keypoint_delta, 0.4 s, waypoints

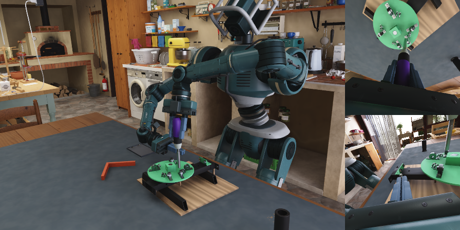R 14 490 1136, 80 19 -57, -58 0 -81, 2. L -2 345 949, -16 94 -31, 89 0 -46, 29. Base. Camera 584, -1 28 96, 100 5 0

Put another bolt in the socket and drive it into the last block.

R501500500497500496502500503 L500490505474500511526500485 B500500500
